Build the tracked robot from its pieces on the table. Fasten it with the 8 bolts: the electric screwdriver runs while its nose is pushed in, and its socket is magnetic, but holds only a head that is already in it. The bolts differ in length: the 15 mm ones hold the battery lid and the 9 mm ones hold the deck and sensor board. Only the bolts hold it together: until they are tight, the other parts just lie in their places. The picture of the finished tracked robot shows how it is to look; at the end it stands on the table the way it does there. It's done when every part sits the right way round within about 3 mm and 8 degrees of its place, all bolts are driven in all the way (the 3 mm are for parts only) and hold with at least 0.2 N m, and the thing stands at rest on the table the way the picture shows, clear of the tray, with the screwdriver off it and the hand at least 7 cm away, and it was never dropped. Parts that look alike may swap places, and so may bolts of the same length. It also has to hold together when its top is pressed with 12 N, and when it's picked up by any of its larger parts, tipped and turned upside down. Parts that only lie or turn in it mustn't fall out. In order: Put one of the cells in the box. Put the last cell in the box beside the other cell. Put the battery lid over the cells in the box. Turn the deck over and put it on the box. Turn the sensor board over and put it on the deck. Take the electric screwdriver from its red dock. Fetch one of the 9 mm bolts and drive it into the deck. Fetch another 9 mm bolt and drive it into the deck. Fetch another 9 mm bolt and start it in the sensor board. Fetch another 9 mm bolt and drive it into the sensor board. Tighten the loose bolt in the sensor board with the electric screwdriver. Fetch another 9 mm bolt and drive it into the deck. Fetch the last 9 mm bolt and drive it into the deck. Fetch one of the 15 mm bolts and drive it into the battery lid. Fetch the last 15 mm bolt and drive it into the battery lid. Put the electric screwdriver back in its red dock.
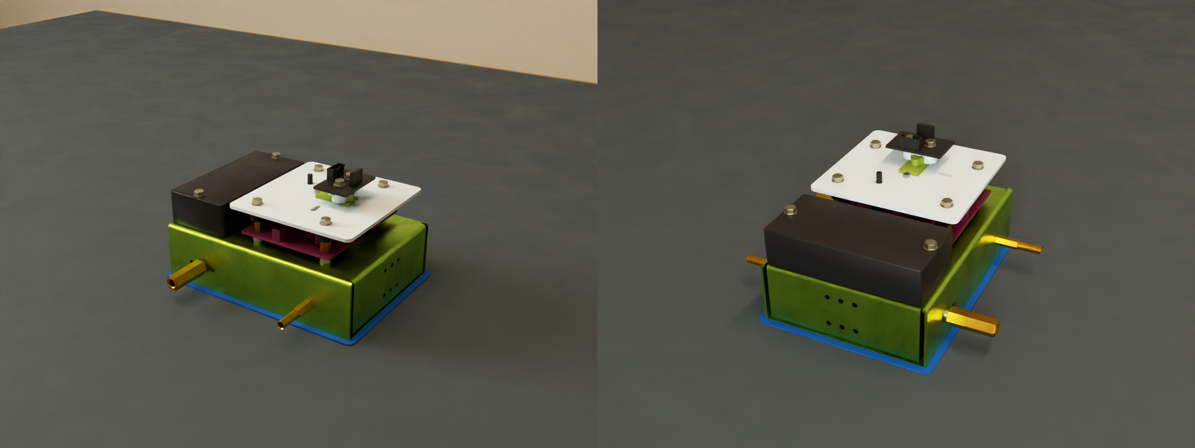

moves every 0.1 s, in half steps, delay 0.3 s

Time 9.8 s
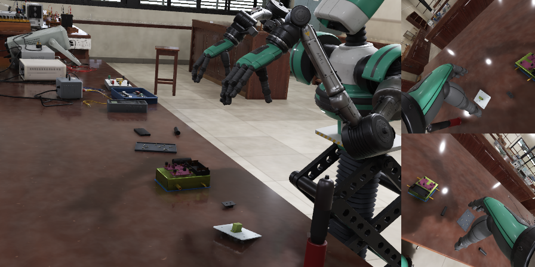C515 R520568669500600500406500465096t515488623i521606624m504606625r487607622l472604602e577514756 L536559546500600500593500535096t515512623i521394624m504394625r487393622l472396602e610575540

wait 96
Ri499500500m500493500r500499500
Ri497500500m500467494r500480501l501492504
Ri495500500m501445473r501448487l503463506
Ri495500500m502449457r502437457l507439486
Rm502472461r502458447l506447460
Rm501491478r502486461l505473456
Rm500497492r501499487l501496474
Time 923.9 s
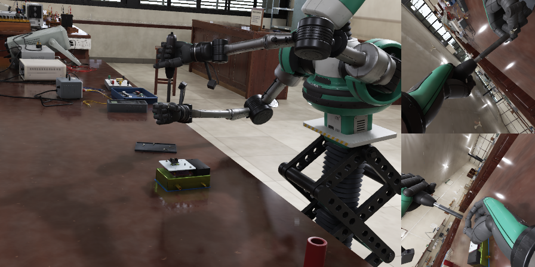C515 R485591654524476406403500475000t518541606i519553608m507545564r490542557l478541552e571607744 L469553649405510472526486405000t535436603i520460566m505462566r491466561l478467559e580523583

R503494500500514500500
R503496500500510500500
R503496500500504500500 Ll499493491
R501496501500496500500 L501498501r499493493
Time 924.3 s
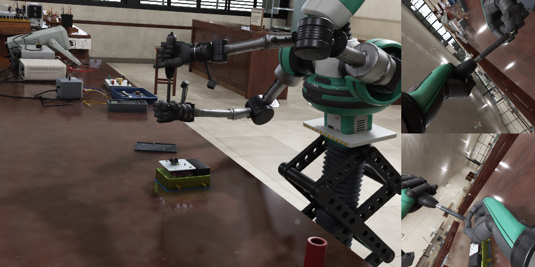C515 R485590653518476405402500482000t518541606i519553608m507545564r490542557l478541552e573607745 L469553649405510472526486405000t535436603i520460566m505462566r491466561l478467559e580523583

R500496500500488500500t501504498
R499496499500482500500 Ll500493491
R499498499500480500500
R500498500500482500500
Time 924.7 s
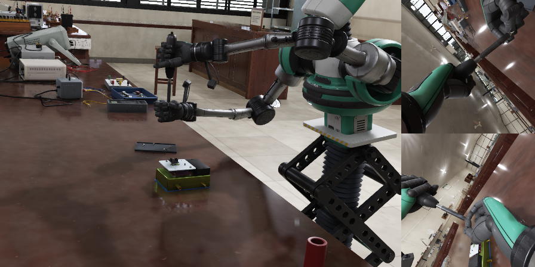C515 R485590653519476405402500480000t518541606i519553608m507545564r490542557l478541552e573607746 L469553650405510472526486405000t535436603i520460566m505462566r491466562l478467559e580522583

R500498500500484500500
R500496500500486500500
R500496500500496500500
R501496501500506500500
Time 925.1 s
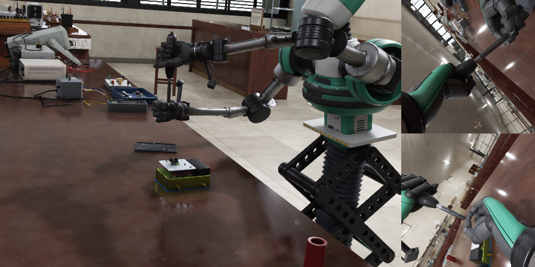C515 R485590653530476408405500469000t518541606i519553608m507545564r490542557l478541552e569605745 L469553650405511472526486405000t535436603i520460566m505462566r491466562l478467559e580522583

R503498500501514501500 Ll501493490
R503496500501518501500e519506512
R503496500500516500500 L503498500500500500500
R501496501500512500500
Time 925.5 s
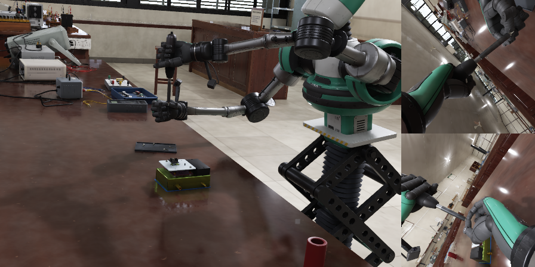C515 R485589654531476408405500468000t518541606i519553608m507545564r490542557l478541552e567605744 L469553650405511472526486405000t535436603i520460566m505462566r491466562l478467559e580522583

R500498500500504500500
R499502499499496501500
R499506499499494501500
R501508499 L500498500l500493491
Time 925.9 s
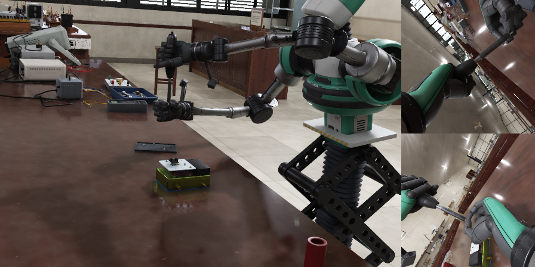C515 R485589654522476405403500478000t517541606i519554608m507545564r490542557l478541552e571606746 L470553650405511472526485405000t535436603i520460566m505462566r491466561l478467559e580522583

R503510500
R503510500
R503508500
Li500493493
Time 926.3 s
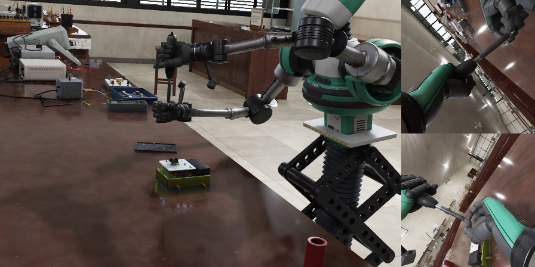C515 R485591653525476406403499475000t518541606i519554608m507545564r490542557l478541552e571606745 L469554650405510472526486405000t535436603i520460566m505462566r491466561l478467559e580522583

R501502499
hold
hold
R501500501
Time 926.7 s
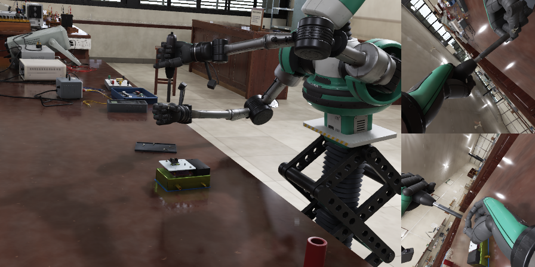C515 R485592653525476406403499475000t518541606i519554608m507545564r490542557l478541552e571607744 L469553650405510472526486405000t535436603i520460566m505462566r491466561l478467559e580523583

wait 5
Li501494493
hold
hold
Ri500496498
hold
hold
hold
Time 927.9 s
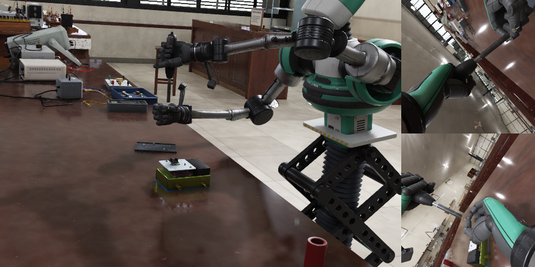C515 R485592653525476406403499475000t518541606i519553608m507545564r490542557l478541552e571607744 L469553650405510472526486405000t535436603i520460566m505462566r491466561l478467559e580523583

hold
hold
Ll499494491
hold
hold
Ll500493491
hold
hold
Ll501493490
hold
hold
Ri501497498
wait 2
Li500494493l500493491
hold
